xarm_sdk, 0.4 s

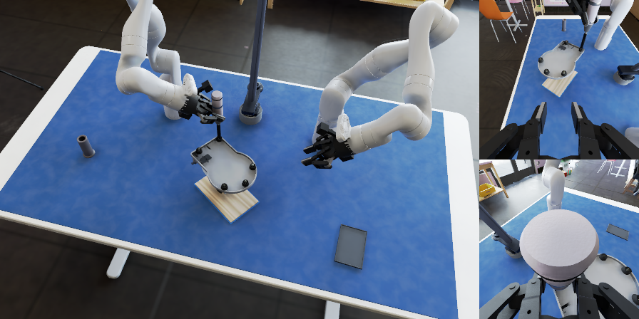R 309 -56 331, -37 68 -63, 87 50 3, 35. L 418 270 350, 0 -72 -70, -100 0 0, 39. Camera 1166 220 1309, -57 -13 -81, -24 97 2
right.set_servo_cartesian([309.2, -56.5, 331.2, 177.5, -50.6, 121.7])
right.set_gripper_position(347)
left.set_servo_cartesian([417.9, 270.1, 349.9, 179.9, -45.7, -89.9])
left.set_gripper_position(384)

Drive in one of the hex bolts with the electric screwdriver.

right.set_servo_cartesian([307.5, -57.1, 338.8, 179.6, -50.5, 120.2])
right.set_gripper_position(0)
left.set_servo_cartesian([417.8, 270.2, 349.9, 179.9, -45.7, -89.9])
